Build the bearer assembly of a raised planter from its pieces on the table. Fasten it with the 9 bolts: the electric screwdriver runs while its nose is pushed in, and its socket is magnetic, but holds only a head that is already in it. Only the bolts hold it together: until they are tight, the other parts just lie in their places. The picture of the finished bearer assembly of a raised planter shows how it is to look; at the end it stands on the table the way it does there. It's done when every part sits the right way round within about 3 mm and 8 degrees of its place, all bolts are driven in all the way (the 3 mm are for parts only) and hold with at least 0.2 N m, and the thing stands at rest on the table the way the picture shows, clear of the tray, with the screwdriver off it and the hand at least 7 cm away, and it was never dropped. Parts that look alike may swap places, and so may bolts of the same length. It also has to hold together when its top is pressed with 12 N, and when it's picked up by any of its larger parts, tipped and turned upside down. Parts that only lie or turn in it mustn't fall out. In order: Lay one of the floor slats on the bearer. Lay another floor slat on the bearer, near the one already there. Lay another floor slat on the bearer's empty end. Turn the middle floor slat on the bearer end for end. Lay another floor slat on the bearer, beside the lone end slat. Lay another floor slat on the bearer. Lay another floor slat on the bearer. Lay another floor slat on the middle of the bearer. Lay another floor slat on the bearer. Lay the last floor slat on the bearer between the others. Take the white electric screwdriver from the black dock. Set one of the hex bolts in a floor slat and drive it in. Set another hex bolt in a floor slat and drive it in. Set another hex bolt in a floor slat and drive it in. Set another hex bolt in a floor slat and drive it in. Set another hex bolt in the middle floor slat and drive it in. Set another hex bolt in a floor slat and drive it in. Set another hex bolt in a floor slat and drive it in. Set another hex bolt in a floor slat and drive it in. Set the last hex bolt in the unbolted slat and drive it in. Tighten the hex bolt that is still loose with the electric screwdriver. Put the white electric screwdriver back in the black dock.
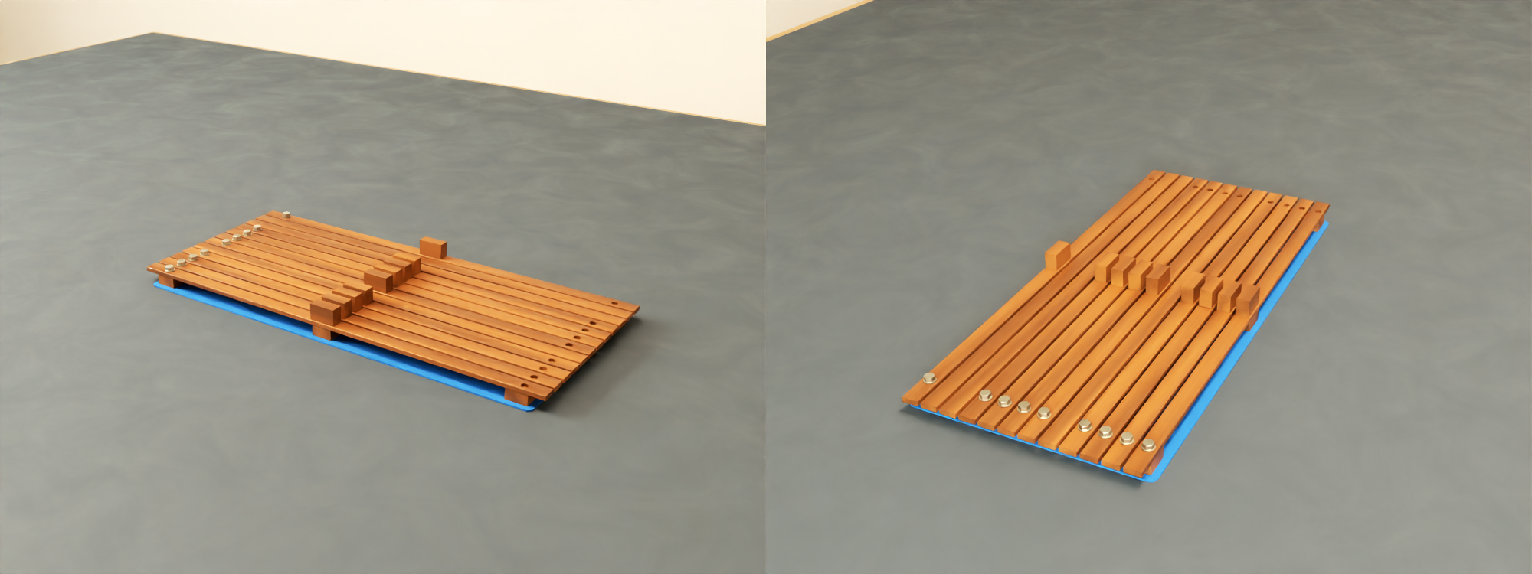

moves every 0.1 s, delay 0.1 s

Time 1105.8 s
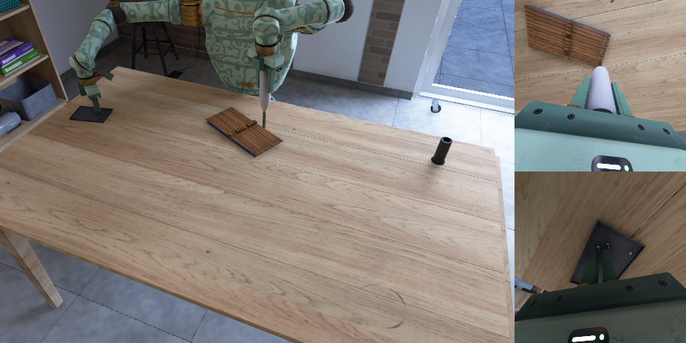C542 R333733596500600500554500416009e353656662 L506669537500600501572501431036e567617577

R501503501500498500500
R501502501
R500501501
R500501500
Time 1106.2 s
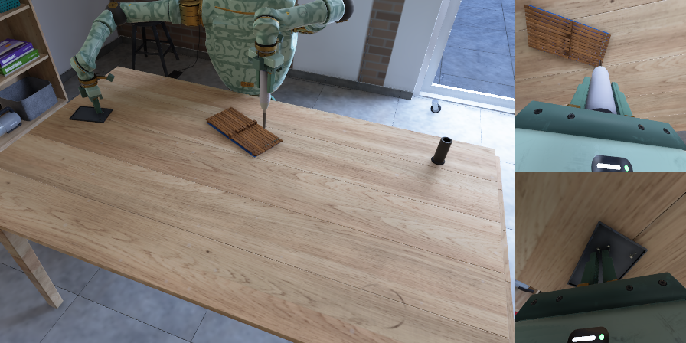C542 R334734596500600501556500417009e353656662 L506669537500600501572501431036e567617577

R500501500
R501501501
R500501501
R500501501
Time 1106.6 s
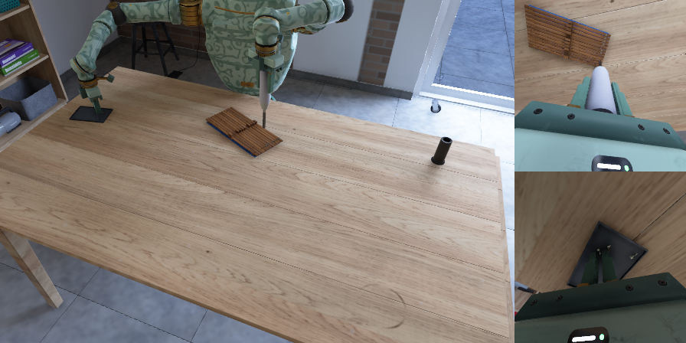C542 R334734596500600501556500417009e353656662 L506669537500600501572501431036e567617577

hold
R500500500
R500500501
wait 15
R500500501500500500491
hold
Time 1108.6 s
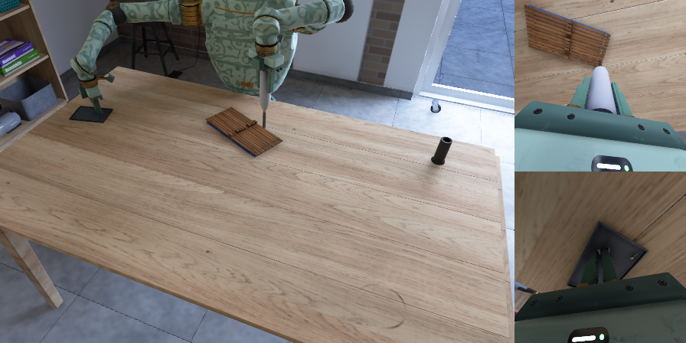C542 R334734596500600500556500417002e353656662 L507669537499600501572501431036e567617577

R500499501
hold
R500495500
R501487500
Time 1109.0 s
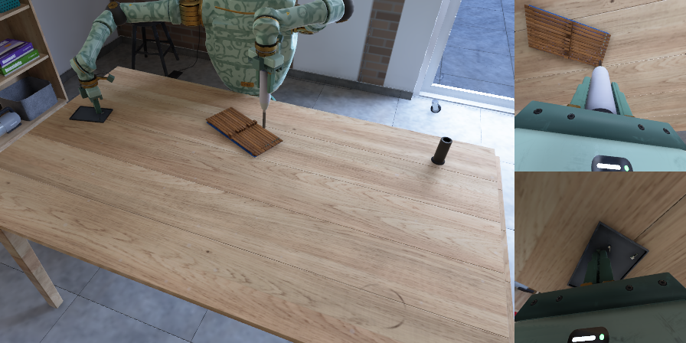C542 R334733596500600500556500417002e353656662 L506669537500600501572501431036e567617577

R505482499501497500500
R511481498502492499500
R517485496504488498500
R522493495505485498500
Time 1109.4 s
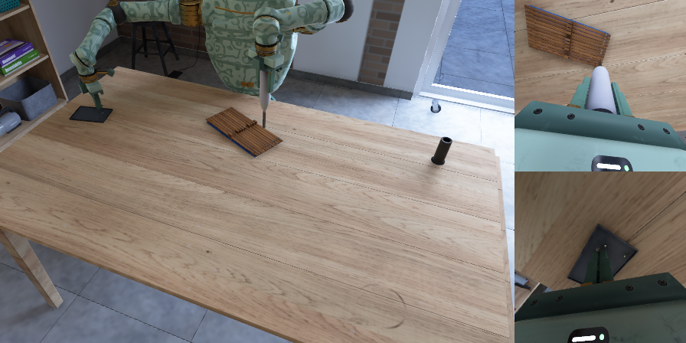C542 R338727595501600503564502423002e353655662 L506669537500600501572501431036e567617577

R525498494505483497500
R525500495505482497500
R525500495505482497500
R524500494506482497500
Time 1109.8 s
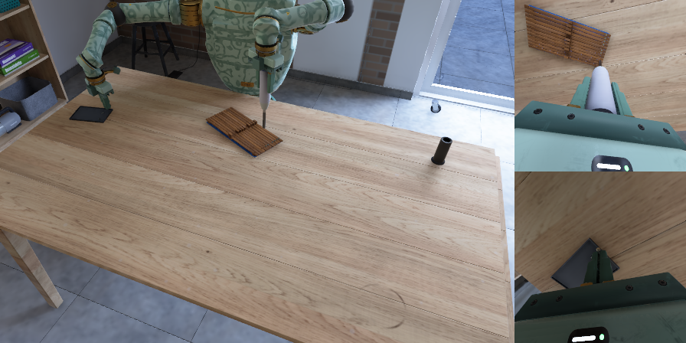C542 R348726593503599511582504442002e353655657 L506669537500600501572501431036e567617577

R525499494506482497500
R525499494505482498500
R524498495505482498500
R524498495505482498500
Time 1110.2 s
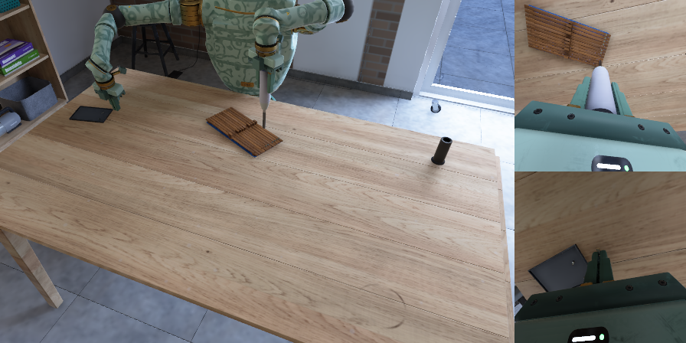C542 R360726590501598521595505470002e354655649 L506669537500600501572501431036e567617577

R524499494506483498500
R524499494506483498500e505497478
R524499494505482499500
R523499494505482500500
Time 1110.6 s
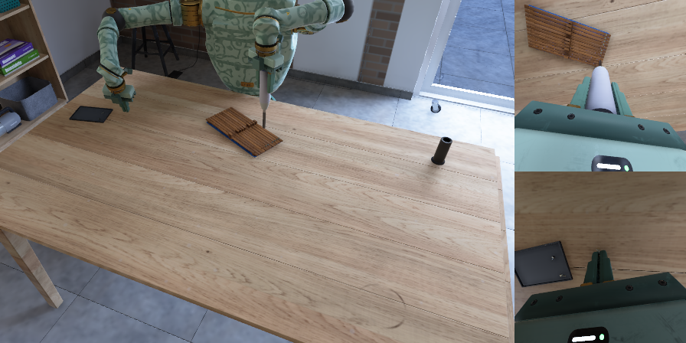C542 R370726587496596529600505496002e356655641 L506669537500600501572501431036e567617577

R523499495506482500500
R523499494506482500500
R523499494505483500500
R523499494505483501500
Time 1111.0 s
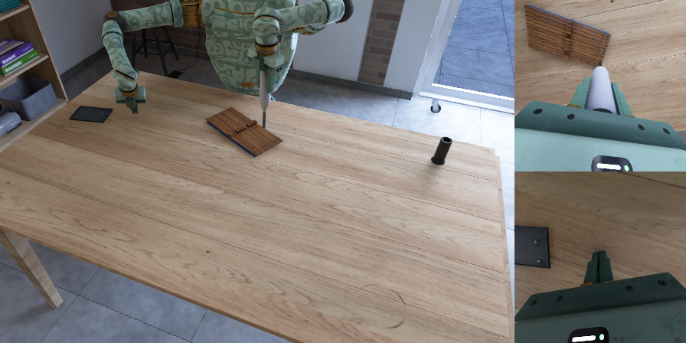C542 R379726585488593534598505520002e360655631 L506669537500600501572501431036e567617577

R523499494505482502500
R523498493505482502500
R522498493505482502500
R521498493505482502500
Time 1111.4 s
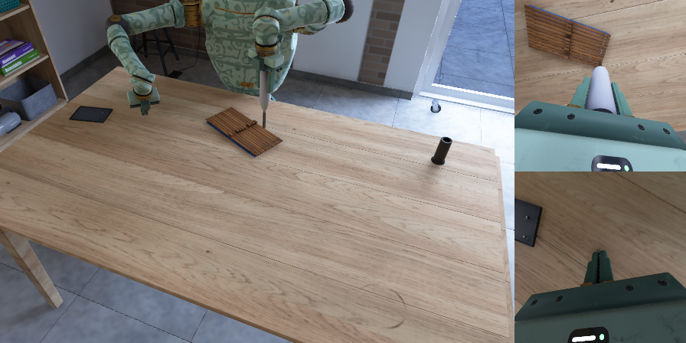C542 R389725581474589537587505549002e366654621 L506669537500600501572501431036e567617577

R521499493505483503500
R522498492505483503500
R523498491504482504500
R523498492504482504500
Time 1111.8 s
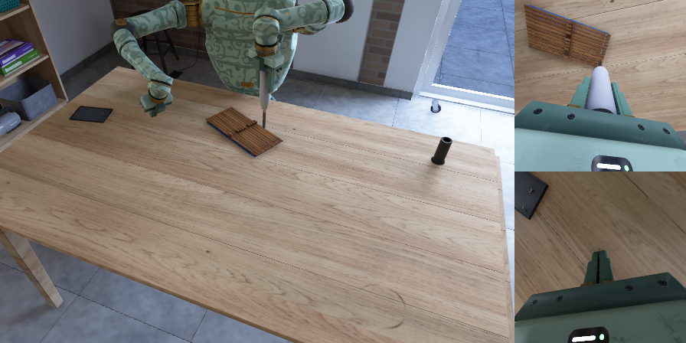C542 R399725578460585534571505570002e374654611 L506669537500600501572501431036e567617577

R522499492504482504500
R522499491503482504500
R522499491503482504500
R522498491503482504500
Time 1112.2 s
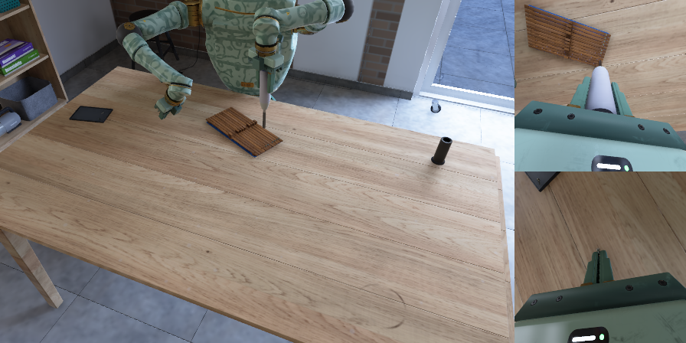C542 R408725574447581526550505587002e383654602 L506669537500600501572501431036e567617577

R522498491502482505500
R522498491502482505500
R523498491502482505500
R523499491501483505500
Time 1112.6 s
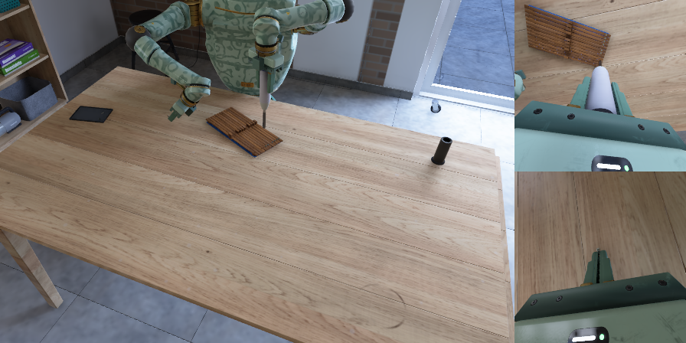C542 R417724570437576515528505596002e394654595 L506669537500600501572501431036e567617577

R523498490501482505500e524505489
R523498490501482505500
R523498490500482506500
R523498490499482506500e526498490
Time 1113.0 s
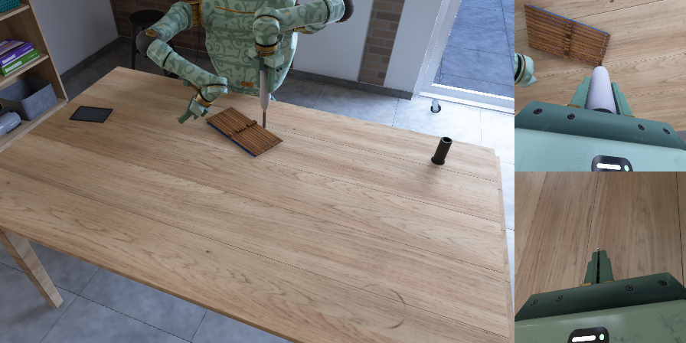C542 R427724566429570498501505600002e404655591 L506669537500600501572501431036e567617577

R524498489499482506500
R524498489499482505500
R524498490499482505500
R524497490498482505500e524497495
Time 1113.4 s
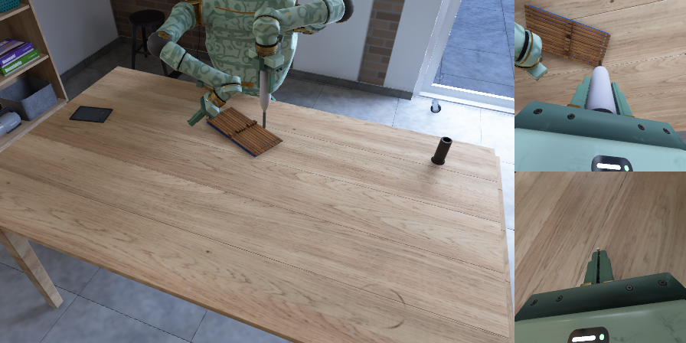C542 R437723561427564477475505597002e414655588 L506669537500600501572501431036e567617577

R525498489498482505500
R526498489498482505500
R525499490497482505500
R525498489497482505500
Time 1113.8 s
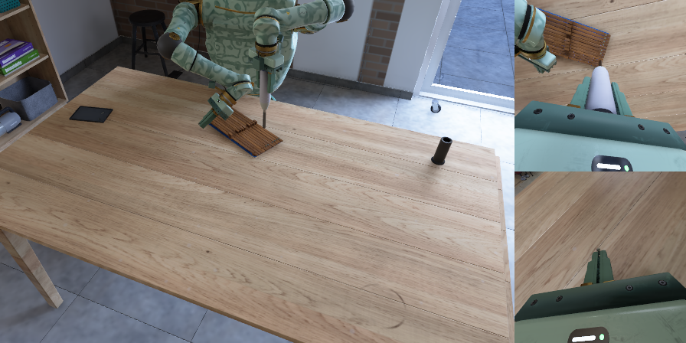C542 R450722555432556454447505584002e423656586 L506669537500600501572501431036e567617577

R526498490497482504500e516502498
R526497490496482504500
R526497490496482504500
R527498490496482504500
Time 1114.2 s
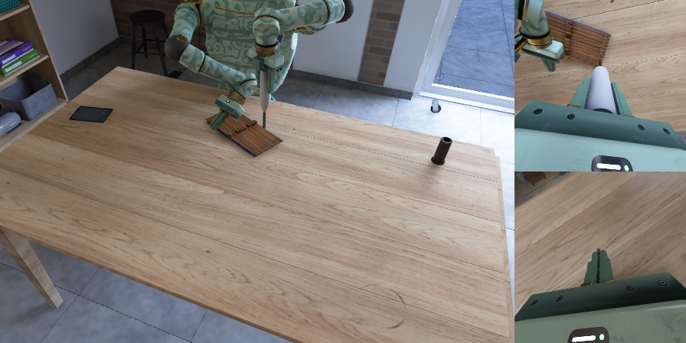C542 R460722551441550437429505570002e429658586 L507669537499600501572501431036e567617577

R527498490495482503500
R528498490495481503500
R528498490495481503500
R528498490494482503500e501512502
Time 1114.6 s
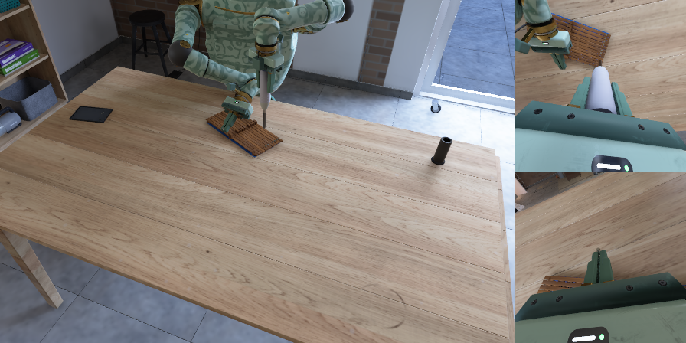C542 R472721547458543420412505548002e431664586 L507669537499600501572501431036e567617577

R528498491494482502500
R528498491494482502500
R528498491495481502500
R528498492495481501500
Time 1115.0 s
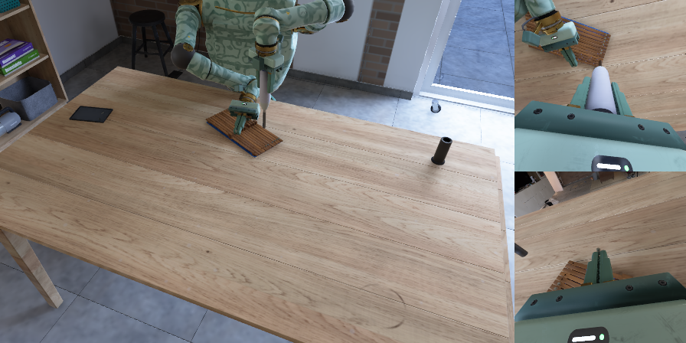C542 R484720543479534408403504523002e433664587 L507669537500600501572501431036e567617577

R528498492495481501500e505493499
R527499492494482501500e501501500
R528498492494482501500e497506501
R528498493494482502500e495507501
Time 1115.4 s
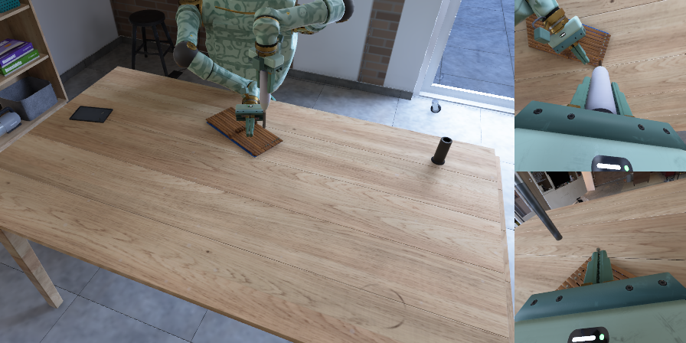C542 R496720539504526404400503497002e434664587 L507669537500600501572501431036e567617577

R526498494495482502500e495506501
R522499495496485501500e495504500
R514499496497490500500
R506499498498495500500e497501500
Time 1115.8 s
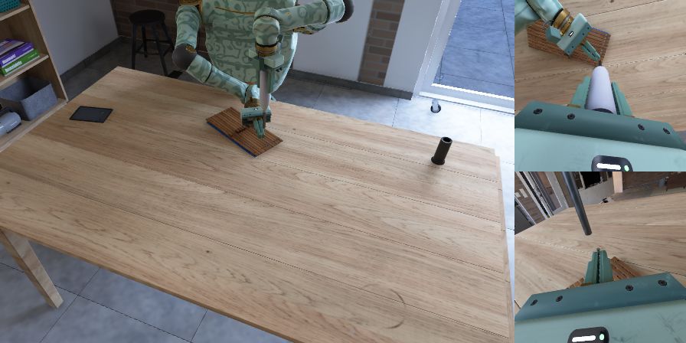C542 R506720537524520405403500475002e433666587 L507669537499600501572501431036e567617577

hold
hold
R499500501
hold
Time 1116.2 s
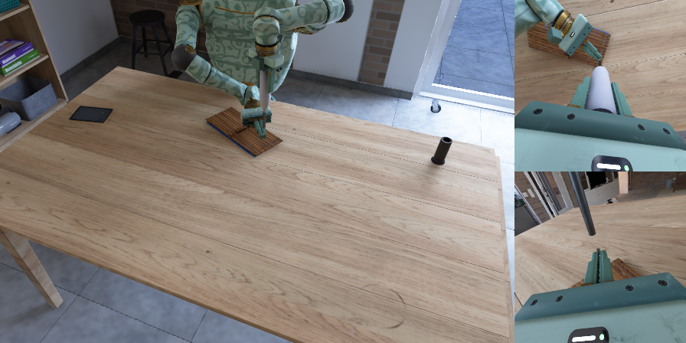C542 R506719537525520405403500475002e433667587 L507669537499600501572501431036e567617577

hold
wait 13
L500501501
L499506502
L499509502
